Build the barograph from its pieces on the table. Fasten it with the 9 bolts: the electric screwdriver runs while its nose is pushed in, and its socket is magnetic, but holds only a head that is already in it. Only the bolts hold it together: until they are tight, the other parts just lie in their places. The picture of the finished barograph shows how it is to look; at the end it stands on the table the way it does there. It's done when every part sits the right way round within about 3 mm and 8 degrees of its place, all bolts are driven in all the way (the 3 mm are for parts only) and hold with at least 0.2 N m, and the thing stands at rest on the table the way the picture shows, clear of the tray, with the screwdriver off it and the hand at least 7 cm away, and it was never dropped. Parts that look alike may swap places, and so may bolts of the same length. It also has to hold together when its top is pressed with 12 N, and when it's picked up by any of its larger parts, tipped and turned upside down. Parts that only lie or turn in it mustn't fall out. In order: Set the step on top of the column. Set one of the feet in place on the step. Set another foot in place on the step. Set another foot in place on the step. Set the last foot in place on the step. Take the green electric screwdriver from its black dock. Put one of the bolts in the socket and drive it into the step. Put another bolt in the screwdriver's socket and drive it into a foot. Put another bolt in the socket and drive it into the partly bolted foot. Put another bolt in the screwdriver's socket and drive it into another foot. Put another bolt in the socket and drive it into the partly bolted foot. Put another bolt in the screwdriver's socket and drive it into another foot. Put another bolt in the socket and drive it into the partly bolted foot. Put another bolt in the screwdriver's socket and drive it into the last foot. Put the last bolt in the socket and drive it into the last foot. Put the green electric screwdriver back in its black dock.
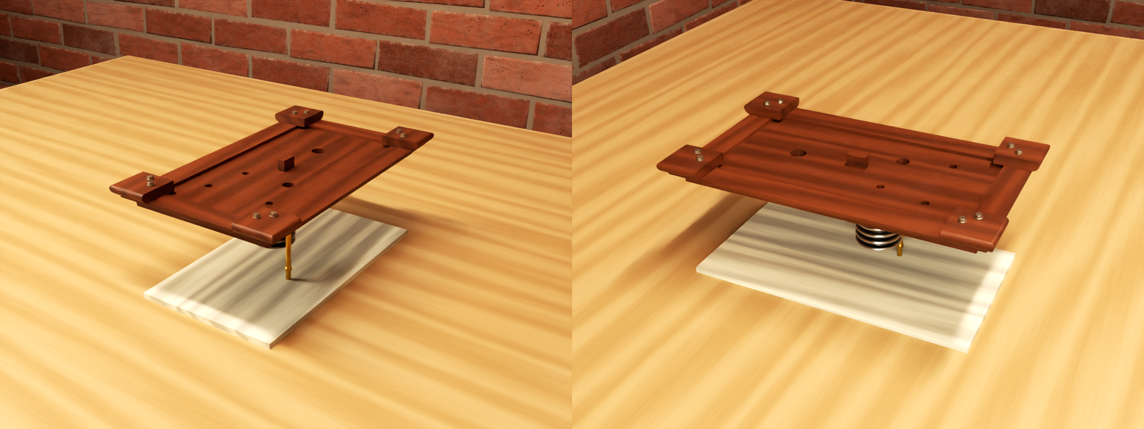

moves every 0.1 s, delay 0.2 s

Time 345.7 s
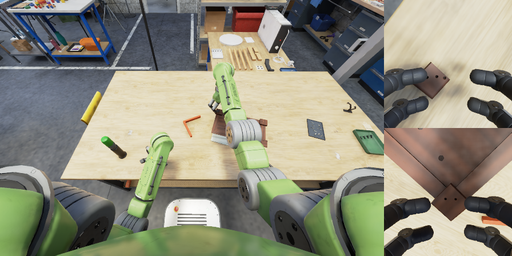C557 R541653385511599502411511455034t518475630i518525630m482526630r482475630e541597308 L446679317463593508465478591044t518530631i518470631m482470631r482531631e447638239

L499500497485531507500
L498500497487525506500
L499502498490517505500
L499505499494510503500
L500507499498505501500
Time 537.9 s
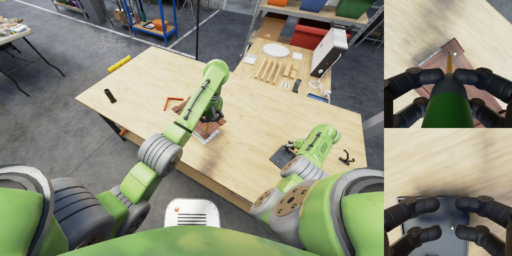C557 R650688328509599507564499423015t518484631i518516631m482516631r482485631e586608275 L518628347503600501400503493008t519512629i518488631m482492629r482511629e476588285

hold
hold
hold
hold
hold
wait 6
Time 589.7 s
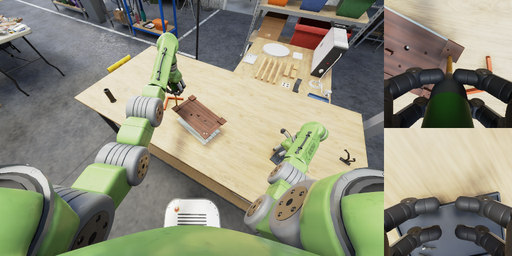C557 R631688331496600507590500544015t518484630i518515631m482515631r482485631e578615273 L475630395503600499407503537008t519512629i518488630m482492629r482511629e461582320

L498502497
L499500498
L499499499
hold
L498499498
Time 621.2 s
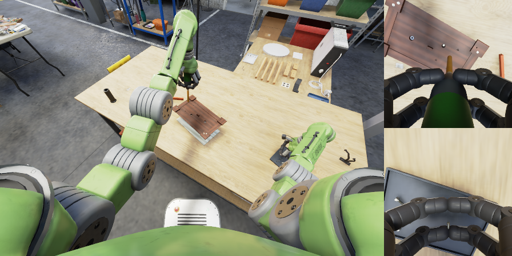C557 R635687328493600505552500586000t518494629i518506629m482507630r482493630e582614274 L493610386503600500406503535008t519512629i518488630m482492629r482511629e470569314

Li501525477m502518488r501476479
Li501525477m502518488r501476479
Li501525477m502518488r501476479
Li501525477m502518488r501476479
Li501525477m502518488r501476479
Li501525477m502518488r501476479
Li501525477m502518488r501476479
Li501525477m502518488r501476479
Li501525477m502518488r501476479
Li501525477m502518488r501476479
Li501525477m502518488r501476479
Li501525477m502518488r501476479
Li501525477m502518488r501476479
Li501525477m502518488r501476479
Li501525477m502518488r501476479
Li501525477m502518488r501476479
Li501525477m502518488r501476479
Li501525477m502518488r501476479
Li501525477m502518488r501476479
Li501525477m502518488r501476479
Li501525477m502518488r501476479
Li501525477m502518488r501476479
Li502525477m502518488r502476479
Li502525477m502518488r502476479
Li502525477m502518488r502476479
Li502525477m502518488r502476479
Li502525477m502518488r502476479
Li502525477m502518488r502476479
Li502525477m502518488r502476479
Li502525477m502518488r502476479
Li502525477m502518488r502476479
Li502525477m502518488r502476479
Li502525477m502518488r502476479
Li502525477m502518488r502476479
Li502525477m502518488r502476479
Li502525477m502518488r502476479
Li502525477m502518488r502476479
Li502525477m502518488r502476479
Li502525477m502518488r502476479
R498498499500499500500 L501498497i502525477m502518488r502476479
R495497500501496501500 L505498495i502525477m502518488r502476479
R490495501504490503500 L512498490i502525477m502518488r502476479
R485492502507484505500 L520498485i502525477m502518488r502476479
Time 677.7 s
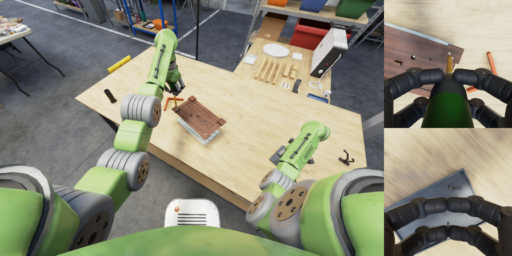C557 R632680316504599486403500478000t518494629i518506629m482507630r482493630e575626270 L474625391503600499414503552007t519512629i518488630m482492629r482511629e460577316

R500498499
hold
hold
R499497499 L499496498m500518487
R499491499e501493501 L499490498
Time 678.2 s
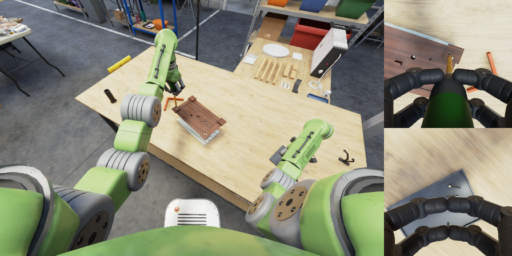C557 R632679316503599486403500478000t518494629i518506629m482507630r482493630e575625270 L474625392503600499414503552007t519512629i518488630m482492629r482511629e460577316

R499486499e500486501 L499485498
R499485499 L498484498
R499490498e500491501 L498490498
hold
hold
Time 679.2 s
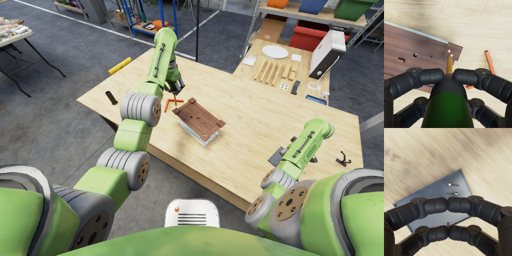C557 R632678316503599486403500478000t518494629i518506629m482507630r482493630e575625270 L474624392503600499414503552007t519512629i518488630m482492629r482511629e460576316

B513523467
B519533452
R495498502 B524540441
B526544436
L500498499 B526544436
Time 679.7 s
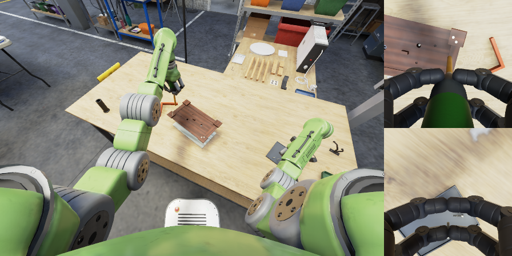C557 R631678317503599486403500478000t518494629i518506629m482507630r482493630e574625272 L473624392503600499414503552007t519512629i518488630m482492629r482511629e459576317

B524540441
B520533450
B514524464
B507512482
hold
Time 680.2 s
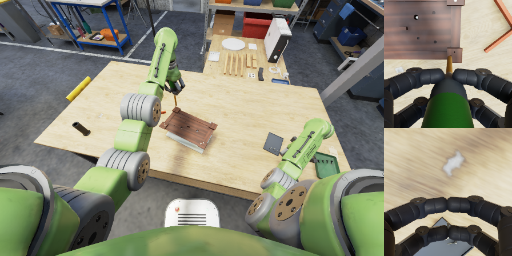C557 R632678315504599486403500478000t518494629i518506629m482507630r482493630e577625269 L475625391503600499414503552007t519512629i518488630m482492629r482511629e462576314

hold
hold
hold
hold
hold
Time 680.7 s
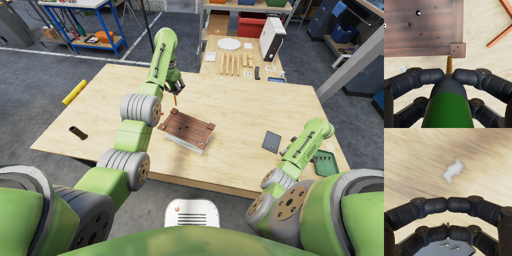C557 R631678316503599486403500478000t518494629i518506629m482507630r482493630e574625271 L474624392503600499414503552007t519512629i518488630m482492629r482511629e460576316

hold
hold
hold
hold
hold
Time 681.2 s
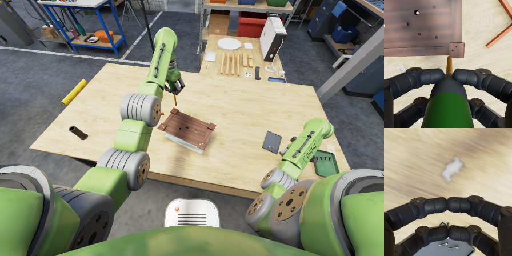C557 R632678316503599486403500478000t518494629i518506629m482507630r482493630e575625270 L474624391503600499414503552007t519512629i518488630m482492629r482511629e460576316

hold
hold
hold
hold
hold
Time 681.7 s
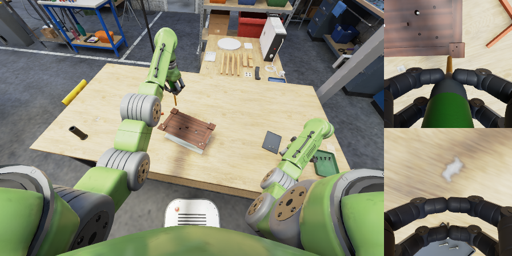C557 R632678316503599486403500478000t518494629i518506629m482507630r482493630e575625270 L474624392503600499414503552007t519512629i518488630m482492629r482511629e460576316

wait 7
Lr500476478
hold
hold
Lm501518487
Lm501518487
Lm501518487
Lm501518487
Lm501518487
Lm501518487
Lm501518487
Lm501518487
Lm501518487
Lm501518487
Lm501518487
Lm501518487
Lm501518487
Lm501518487
Lm501518487
Lm501518487
Lm501518487r501476478
R498499499 L500498498m501518487r501476478
R496499500501499501500 L501498497i501524479m501518487r501476478
R490498503503497504500 L507497494i501524479m501518487r501476478
R480498507505494508500 L516497489500499500500i501524479m501518487r501476478
R470499512509491513500 L526495484500498500500i501524479m501518487r501476478
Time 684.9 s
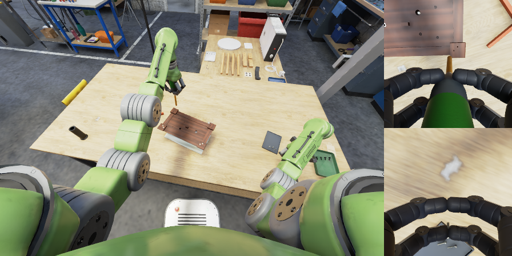C557 R630678317501599488403498476000t518494629i518506629m482507630r482493630e575625270 L476624391503600499414503552007t519512629i518488630m482492629r482511629e461576315

R462499515512489517500 L535495479500498500500i501524479m501518487r501476478e517506490
R455499517515487519500 L541494476500497500500i501524479m501518487r501476478
R451500520518486521500 L545495474500497500500i501524479m501518487r501476478
R449500520521487522500 L546496474499497500500i501524479m501518487r501476478
R449500520523488522500 L546495474499497499500i501524479m501518487r501476478
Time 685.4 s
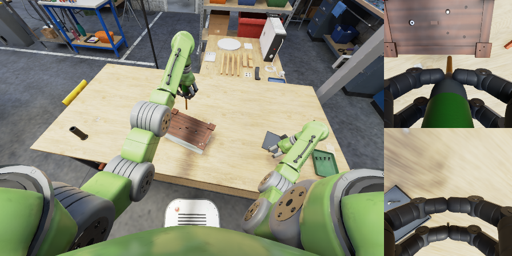C557 R607679327471595508415478452000t518494629i518506629m482507630r482493630e571625267 L496623380502600500412502548007t519512629i518488630m482492629r482511629e470579308

R449500519524489522500 L546494474500497499500i501524479m501518487r501476478e522502490
R450500517524491522500 L547494473500497500500i501524479m501518487r501476478
R452497515526492522500 L547495474499498500500m501518487r501476478
R454493514528494522500 L546493475499498499500i501524479m501518487r501476478
R458486512529497522500 L545495474500497499500m501518487r501476478e524498493
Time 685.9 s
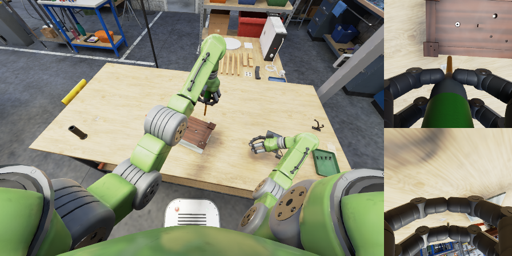C557 R579676338434566535437476426000t518494629i518506629m482507630r482493630e566630262 L522619366502600499410502543007t519512629i518488630m482492629r482511629e483576301

R462476510531499523500e489509490 L546495473500497499500m501518487r501476478
R469471507529501521500 L545495473500497500500m501518487r501476478e526496493
R477471505525503518500e491502493 L545494474500497500500m501518487r501476478
R484479503519503514500 L540497476500498499500m501518487r501476478
R492486502512503509500 L535493481500498499500m501518487r501476478e520494495
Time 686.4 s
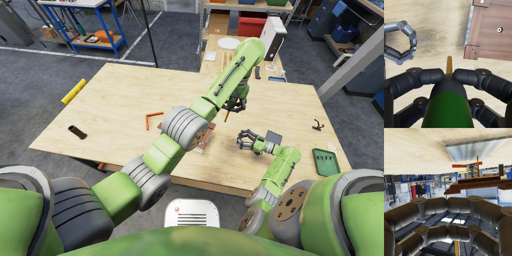C557 R559661345418509556444497418000t518494629i518506629m482507630r482493630e559635256 L550617351502600499407502537007t519512629i518488630m482492629r482511629e497573297

R495494500e499502499 L524499485m501518487r501476478
L514503491500499499500m501518487r501476478
R499498500501500500500 L506506495m501518487r501476478
L501509497m501518487r501476478
L499505499m501518487r501476478
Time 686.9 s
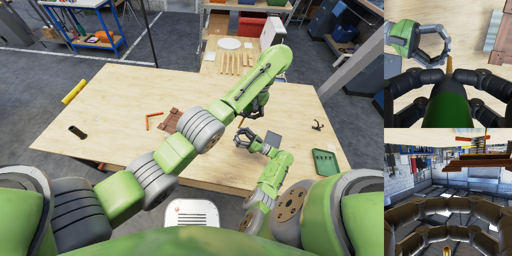C557 R558659345419501558442500419000t518494629i518506629m482507630r482493630e558635256 L560619346502600498406503535007t519512629i518488630m482492629r482511629e503572295

Lm501518487r501476478
Lm501518487r501476478
Lm501518487r501476478
Lm501518487r501476478
Lm501518487r501476478
Lm501518487r501476478
Lm501518487r501476478
Lm501518487r501476478
Lm501518487r501476478
Lm501518487r501476478
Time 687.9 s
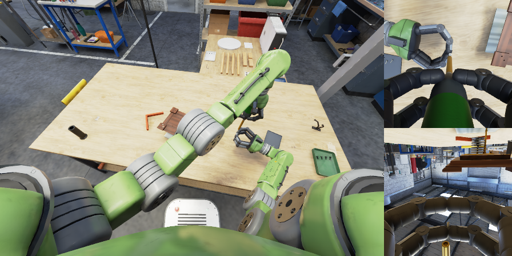C557 R558658345419500558442500419000t518494629i518506629m482507630r482493630e558635256 L560621346503600498406503535007t519512629i518488630m482492629r482511629e504573295

Lm501518487r501476478
Lm501518487r501476478
Lm501518487r501476478
Lm501518487r501476478
Lm501518487r501476478
Lm501518487r501476478
Lm501518487r501476478
Lm501518487r501476478
L499499498m501518487r501476478
L498500498501498500500m501518487r501476478
L498502498501495500500m501518487r501476478
L498504497500493500500m501518487r501476478
L498505497500493500500m501518487r501476478
L498503498500495500500m501518487r501476478
L498501498m501518487r501476478
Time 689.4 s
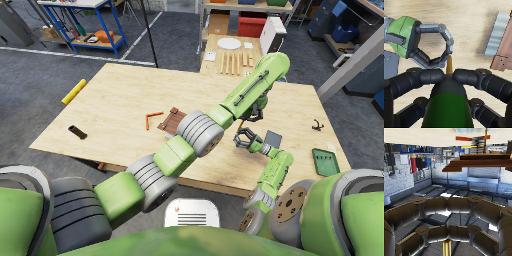C557 R558658345419500558442500419000t518494629i518506629m482507630r482493630e558635256 L560623345503600499404503527007t519512629i518488630m482492629r482511629e503575294

Lm501518487r501476478
Lm501518487r501476478
L497499498m501518487r501476478
Lm501518487r501476478
L498499498i501524480m501518488r501476479
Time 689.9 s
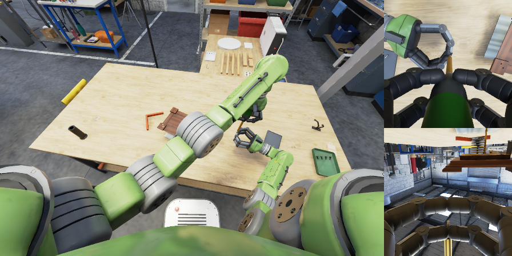C557 R558658345419500558442500419000t518494629i518506629m482507630r482493630e558635256 L560624345503600499403503525007t519512629i518488630m482492629r482511629e503575294

L500499497i501524480m501518488r501476479
Li501524480m501518488r501476479
L500498498i501524480m501518488r501476479
L500498500i501524480m501518488r501476479
Li501524480m501518488r501476479
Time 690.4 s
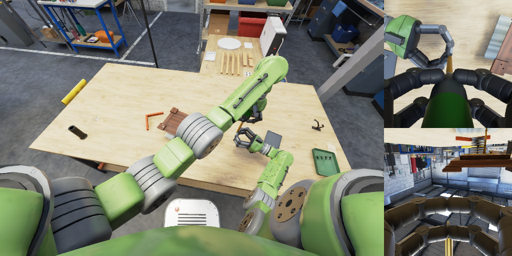C557 R558658345419500558442500419000t518494629i518506629m482507630r482493630e558635256 L560624345502600499403502525007t519512630i518488630m482492629r482511629e503576294

L499498500i501524480m501518488r501476479
L498498500i501524480m501518488r501476479
L497498499i501524480m501518488r501476479
Li501524480m501518488r501476479
L497498498i501524480m501518488r501476479
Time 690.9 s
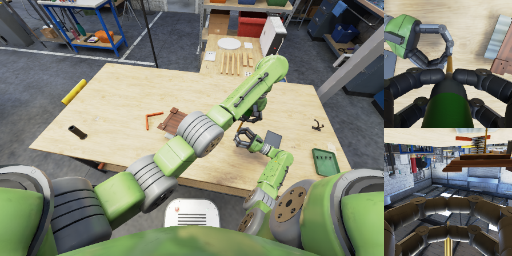C557 R558658345419500558442500419000t518494629i518506629m482507630r482493630e558635256 L560624345502600499403502525007t519512630i518488630m482492629r482511629e503575294

L498498498i501524480m501518488r501476479
L499499498i501524480m501518488r501476479
Li501524480m501518488r501476479
L500499498i501524480m501518488r501476479
Li501524480m501518488r501476479
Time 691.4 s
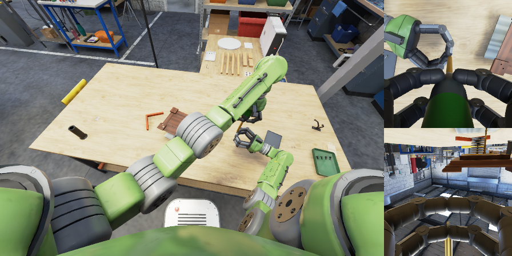C557 R558659345419500558442500419000t518494629i518506629m482507630r482493630e558635256 L560625345502600499403503525007t519512630i518488630m482492629r482511629e503575294

L499500498i501524480m501518488r501476479
Li501524480m501518488r501476479
L498499499i501524480m501518488r501476479
L498499499500500499500i501524480m501518488r501476479
Li501524480m501518488r501476479
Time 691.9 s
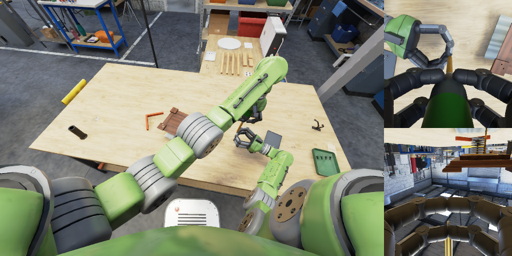C557 R558659345419500558442500419000t518494629i518506629m482507630r482493630e558635256 L560625345502600499403502525007t519512630i518488630m482492629r482511629e503576294

Li501524480m501518488r501476479
Li501524480m501518488r501476479
Li501524480m501518488r501476479
Li501524480m501518488r501476479
Li501524480m501518488r501476479
Li501524480m501518488r501476479
Li501524480m501518488r501476479
Li501524480m501518488r501476479
Li501524480m501518488r501476479
Li501524480m501518488r501476479
Lt499488491i501524480m501518488r501476479
Li501524480m501518488r501476479
Li501524480m501518488r501476479
Li501524480m501518488r501476479
Li501524480m501518488r501476479
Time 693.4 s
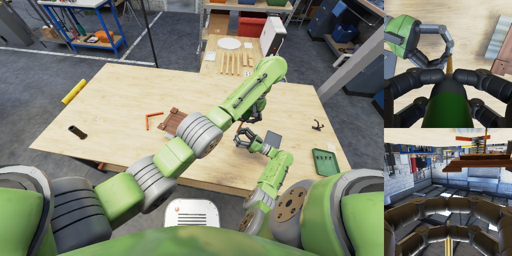C557 R558659345419500558442500419000t518494629i518506629m482507630r482493630e558635256 L560625345503600499403503525007t519512630i518489630m482492629r482511629e503576294

Li501524480m501518488r501476479
Li501524480m501518488r501476479
Li501524480m501518488r501476479
Li501524480m501518488r501476479
Li501524480m501518488r501476479
Li501524480m501518488r501476479
Li501524480m501518488r501476479
Li501524480m501518488r501476479
Li501524480m501518488r501476479
Li501524480m501518488r501476479
Li501524480m501518488r501476479
Lt499488490i501524480m501518488r501476479
Li501524480m501518488r501476479
Li501523480m501518488r501476479
Li501523480m501518488r501476479
Li501523480m501518488r501476479
Li501523480m501518488r501476479
Li501523480m501518488r501476479
Li501523480m501518488r501476479
Li501523480m501518488r501476479
Li501523480m501518488r501476479
Li501523480m501518488r501476479
Li501523480m501518488r501476479
Li501523480m501518488r501476479
Li501523480m501518488r501476479
Li501523480m501518488r501476479
Li501523480m501518488r501476479
Li501523480m501518488r501476479
Li501523480m501518488r501476479
Li501523480m501518488r501476479
Li501523480m501518488r501476479
Li501523480m501518488r501476479
Li501523480m501518488r501476479
Li501523480m501518488r501476479
Lm501518488r501476479
Lm501518488r501476479
Lm501518488r501476479
Lm501518488r501476479
Lm501518488r501476479
Lm501518488r501476479
Lm501518488r501476479
Lm501518488r501476479
Rt500501499i500497498m500497497r500504497 Lm501518488r501476479
Rt500497500i500503500m500502499r500498499 Lm501518488r501476479
Rt500493501i500508501m500507500r500493500 Lm501518488r501476479
Rt500493501i500508501m500508501r500492501 Lm501518488
